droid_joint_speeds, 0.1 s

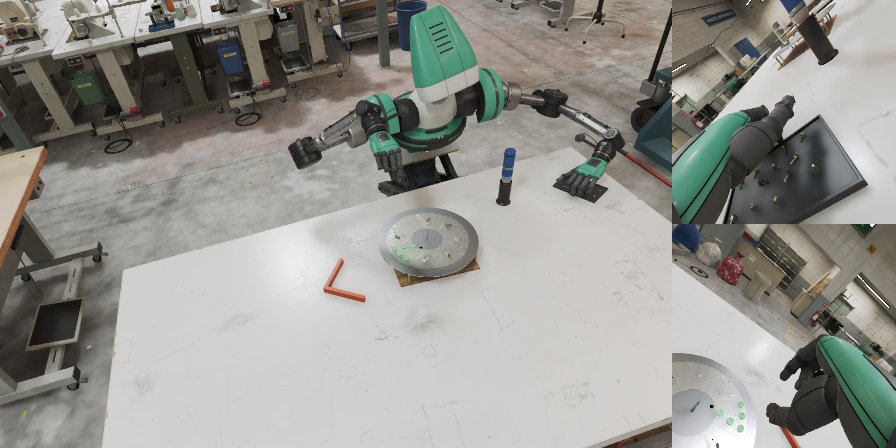R joints 76 80 -13 129 69 -81 42, 530 -300 268, 42 0 -91, 91 0 42, 18, tips 15 23 125, 15 70 125, 6 43 74, -10 40 66, -21 39 59. L joints 18 70 6 96 125 -68 -72, 525 345 -12, 17 -34 -92, -39 84 -38, 0, tips 64 -95 80, 23 -80 105, 5 -84 111, -13 -78 106, -32 -69 91. Torso joints 83. Base. Camera 1565 -663 1064, -75 12 -66, 26 96 -13

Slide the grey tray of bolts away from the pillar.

[0.09, -0.07, 0.01, -0.02, 0.00, -0.09, -0.03, 0.81, 0.000, 0.000, 0.000, 0.000, 0.000, 0.000, 0.000, 0.000, 0.000, 0.000, 0.000, 0.000, 0.000, 0.000, 0.000, 0.21, -0.68, 0.42, 0.03, -0.76, -0.54, 0.39, 1.00, 0.000, 0.000, 0.000, 0.000, 0.000, 0.000, 0.000, 0.000, 0.000, 0.000, 0.000, 0.000, 0.000, 0.000, 0.000, -0.012, 0.000, 0.000, 0.00]
